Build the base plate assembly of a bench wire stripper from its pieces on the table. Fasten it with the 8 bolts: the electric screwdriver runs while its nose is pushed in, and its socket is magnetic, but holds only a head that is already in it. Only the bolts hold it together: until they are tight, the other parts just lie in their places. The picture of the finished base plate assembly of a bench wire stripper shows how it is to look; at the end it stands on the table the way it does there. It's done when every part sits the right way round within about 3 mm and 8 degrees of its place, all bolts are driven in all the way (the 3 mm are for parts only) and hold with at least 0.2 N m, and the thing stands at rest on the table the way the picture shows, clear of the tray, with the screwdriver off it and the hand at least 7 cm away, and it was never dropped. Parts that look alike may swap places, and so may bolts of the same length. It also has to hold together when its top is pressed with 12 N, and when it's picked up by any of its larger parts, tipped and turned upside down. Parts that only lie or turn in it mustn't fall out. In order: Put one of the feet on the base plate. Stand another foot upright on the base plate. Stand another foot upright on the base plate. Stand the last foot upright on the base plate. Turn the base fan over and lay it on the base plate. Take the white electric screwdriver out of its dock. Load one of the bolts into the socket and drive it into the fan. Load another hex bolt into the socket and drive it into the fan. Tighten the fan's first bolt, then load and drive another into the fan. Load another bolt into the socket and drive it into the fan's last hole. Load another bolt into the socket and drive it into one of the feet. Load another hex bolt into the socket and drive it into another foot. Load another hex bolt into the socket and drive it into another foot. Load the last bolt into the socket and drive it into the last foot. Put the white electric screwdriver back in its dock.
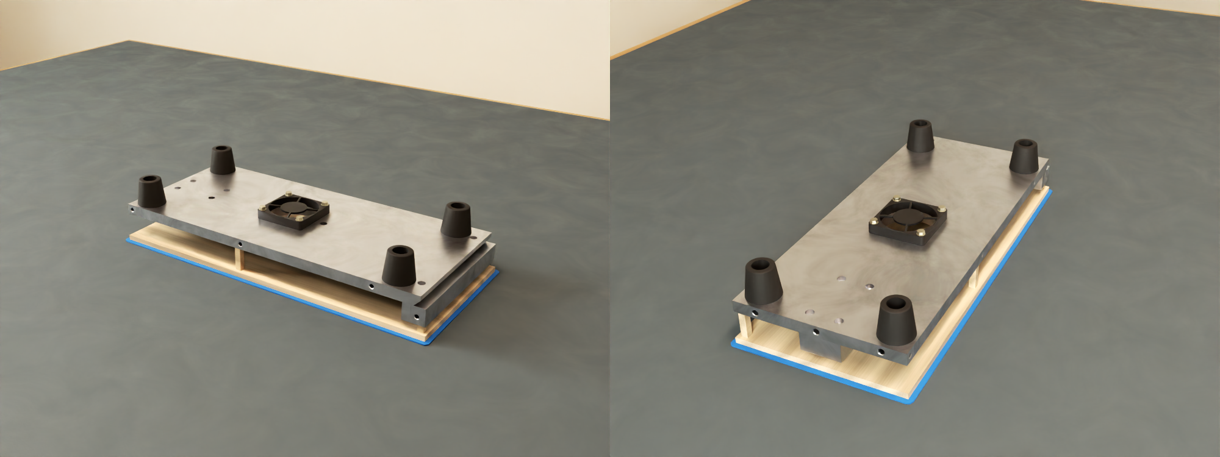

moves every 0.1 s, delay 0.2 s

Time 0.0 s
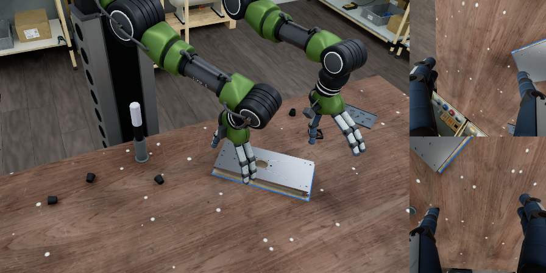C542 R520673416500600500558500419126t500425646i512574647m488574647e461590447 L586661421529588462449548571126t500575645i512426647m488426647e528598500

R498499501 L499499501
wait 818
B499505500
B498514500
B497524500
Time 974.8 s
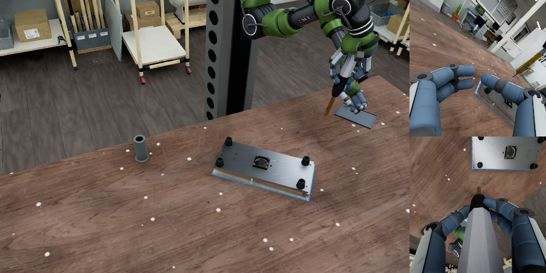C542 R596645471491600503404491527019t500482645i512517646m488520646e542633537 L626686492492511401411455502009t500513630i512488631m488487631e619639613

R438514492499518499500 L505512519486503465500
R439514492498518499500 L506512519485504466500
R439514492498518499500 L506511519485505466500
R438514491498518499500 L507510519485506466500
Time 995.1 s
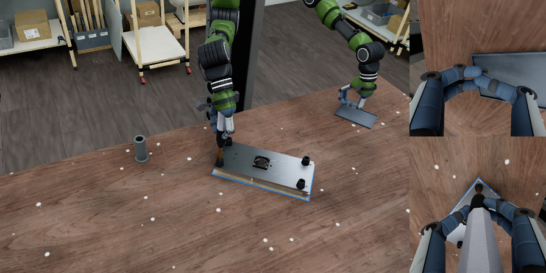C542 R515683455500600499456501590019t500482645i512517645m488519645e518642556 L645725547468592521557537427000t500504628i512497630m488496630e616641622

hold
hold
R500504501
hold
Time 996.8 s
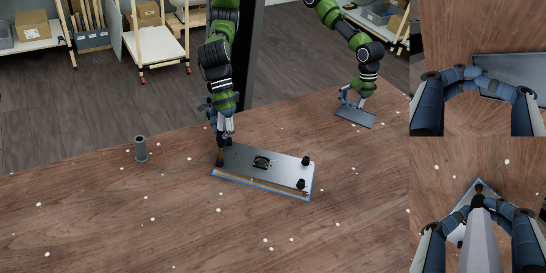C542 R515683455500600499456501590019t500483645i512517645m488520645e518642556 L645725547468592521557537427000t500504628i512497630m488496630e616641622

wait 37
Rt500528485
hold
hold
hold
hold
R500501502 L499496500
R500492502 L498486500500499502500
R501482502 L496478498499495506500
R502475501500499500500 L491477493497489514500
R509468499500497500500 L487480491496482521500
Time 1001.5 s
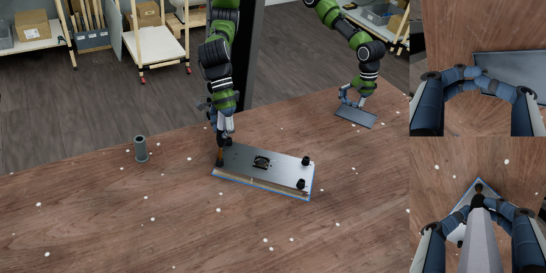C542 R515682455500600499456501590019t500482645i512517645m488519645e518642556 L644721547465592520558538428000t500504628i512497630m488496630e616642623

R522467498500493500500 L484483489496478527500
R535467496500490500500 L484484488497476529500
R545467494500486500500 L484485486499476530500
R551467494500484500500 L485485485500476530500
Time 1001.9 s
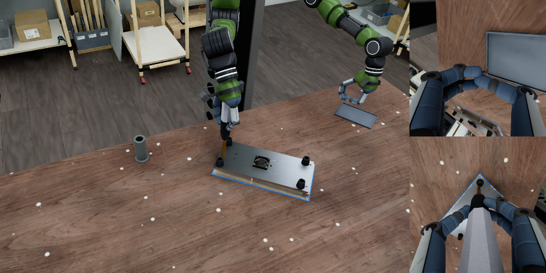C542 R521672455500600499451501587019t500483645i512517645m488520645e518641553 L639715543439579505561551439000t500503628i512497630m488496630e618641622

R555467496500483500500 L485487485501477530500
R556467499500482499500 L485487485502477530500
R557467501500482499500 L484487486504477530500
R557467503500482499500 L485488486505477531500
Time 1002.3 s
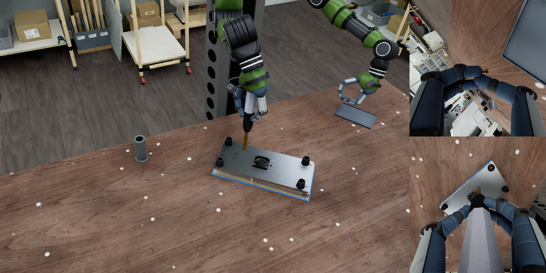C542 R536663453500600499437501578019t500483645i512517645m488520645e520640548 L634711537419557488556569454000t500503628i512498630m488496630e620640620

R559469504500482500500 L485488486507478531500
R560470506500481500500 L486489485508479531500i500501499
R560471509500481500500 L486490485509479530500
R560472513501481499500 L486490484510480530500
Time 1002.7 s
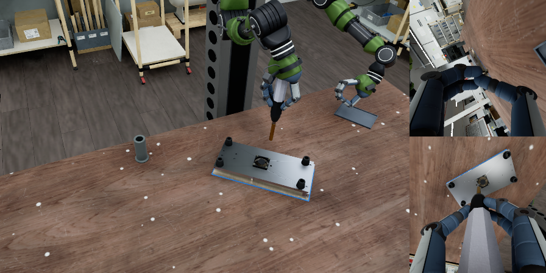C542 R558651454500600499420501561019t500483645i512517645m488519645e527637539 L628705531409524465534590473000t500503628i512498630m488496630e624639617

R560473515501481499500 L485489484511480531500
R559475518500480499500 L486490484512481531500
R558477520500480499500 L486490484512482531500
R557479523500480500500 L487490484513483531500
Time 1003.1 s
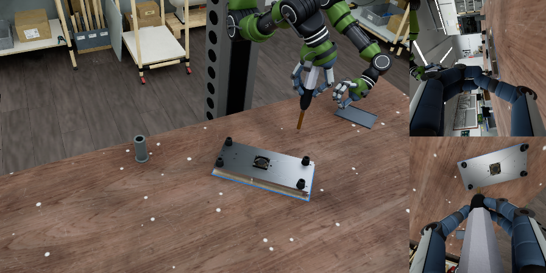C542 R579643458500600500409500541019t500483645i512517645m488519645e535634534 L623702525416497445504599489000t500503628i512498630m488496630e625639615

R558480525500481500500 L488490483514484531500
R558482527500481500500 L490491482515485531500
R557483529500481499500 L490491482515485532500
R551485529501482499500 L490491482516486532500
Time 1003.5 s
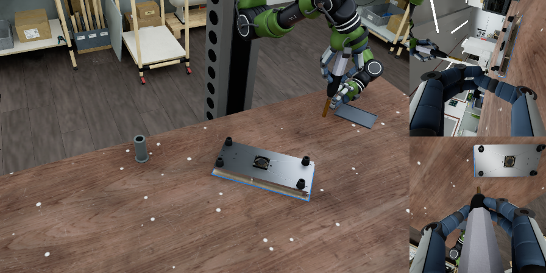C542 R598637466500600500402500520019t500483645i512517645m488519645e544630531 L619698518433479429469595502000t500503628i512498630m488496630e625638613

R541488526500485499500 L489491483516487532500
R528491520500490499500 L489492483516488532500
R515495513500494500500 L490491483516489532500
L490491481517490532500t500499500
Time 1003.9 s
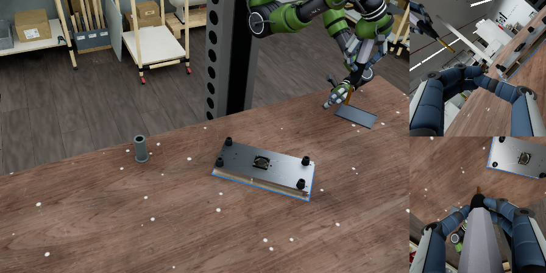C542 R612633474500600500400500503019t500483645i512517645m488519645e550628531 L617695512452473417439579509000t500503628i512498630m488496630e623638612

L491492481517491533500
L492492481517492533500
L493492481517492533500m500502499
L493491481517493533500
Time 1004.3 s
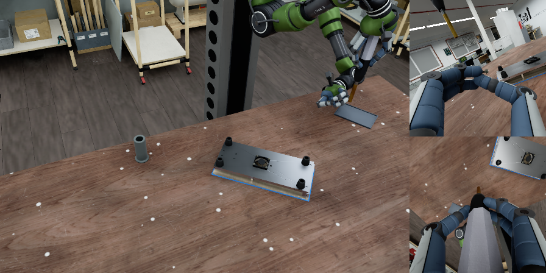C542 R615633476500600500400500499019t500483645i512517645m488519645e552627531 L614693504475476406411543513000t500503628i512498630m488496630e619639612

L493492480516494534500
L494492480516495534500
L496492479516495534500
R500498501 L496492479516496534500
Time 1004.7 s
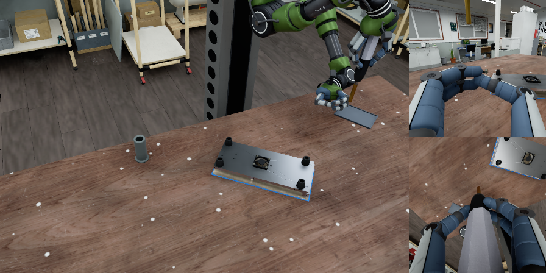C542 R615633476500600500400500499019t500483645i512517645m488519645e552627531 L612690497490488401401503510000t500503628i512498630m488496630e616639611

L496493478515497535500
L497493478515497535500
L499494478514498535500
L501494477514498535500
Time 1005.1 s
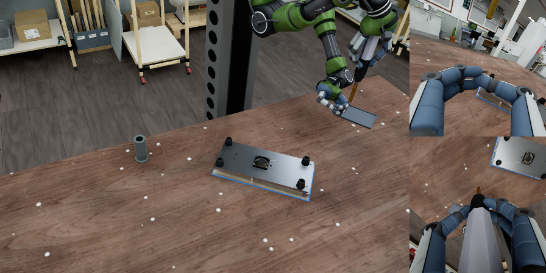C542 R615633476500600500400500499019t500483645i512517645m488519645e552627531 L612688489496503400407462503000t500503628i512498630m488496630e615638609

L502495477513499535500
L501495478512499534500
Rt500528486 L500496481510499529500
L500496486507499522500
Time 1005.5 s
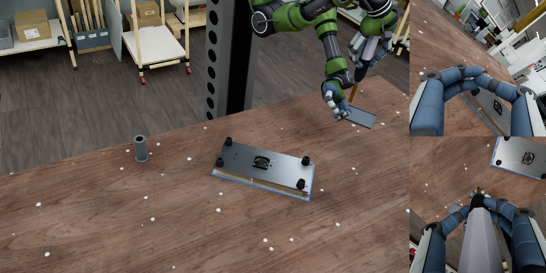C542 R615633476500600500400500499019t500483645i512517645m488519645e552627531 L612687481493516402430429493000t500503628i512498630m488496630e615636603

hold
L500498498502500505500
hold
hold
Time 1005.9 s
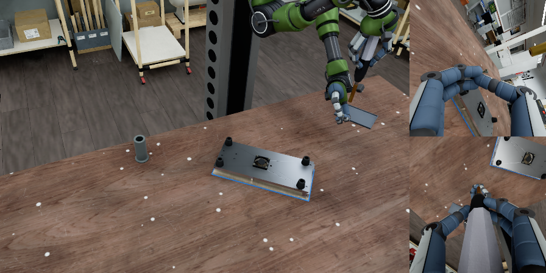C542 R615633476500600500400500499019t500483645i512517645m488519645e552627531 L612687477490521403445417488000t500503628i512498630m488496630e615634599

hold
L500499501
hold
hold
hold
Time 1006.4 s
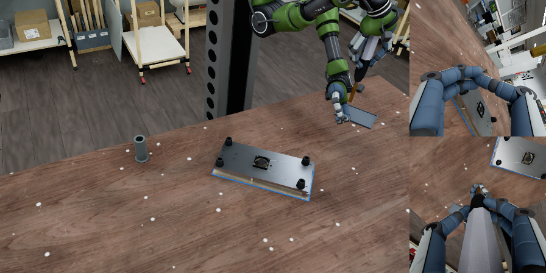C542 R615633476500600500400500499019t500483645i512517645m488519645e552627531 L612687477490521403445417488000t500503628i512498630m488496630e615634599

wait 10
Lt500500501i500500499
Li500499500m500501499
hold
Lt500501500
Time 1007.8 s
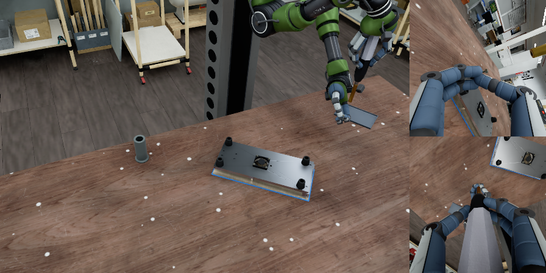C542 R615633476500600500400500499019t500483645i512517645m488519645e552627531 L612687477490521403445417488000t500503629i512497630m488495631e616634599

hold
hold
hold
Lt500499500
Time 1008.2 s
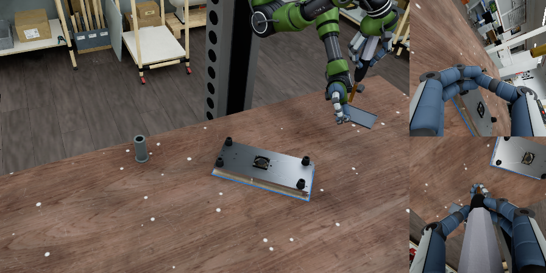C542 R615633476500600500400500499019t500483645i512517645m488519645e552627531 L612687477490521403445417488000t500504629i512497630m488495630e616634599

hold
Lm500501500
hold
hold
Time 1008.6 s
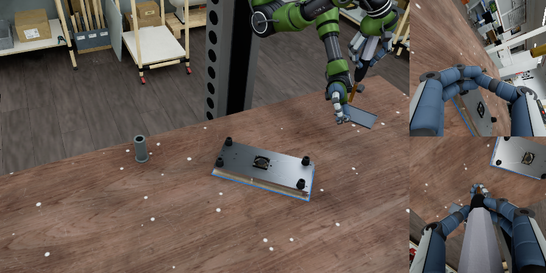C542 R615633476500600500400500499019t500483645i512517645m488519645e552627531 L612687477490521403445417488000t500504629i512496630m488495631e616634599

hold
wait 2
Lt500501500
hold
hold
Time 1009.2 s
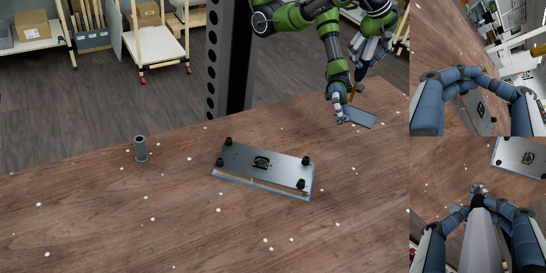C542 R615633476500600500400500499019t500483645i512517645m488519645e552627531 L612687477490521403445417488000t500504629i512496630m488495631e616634599

Lt500499500
Lt500499500
hold
hold
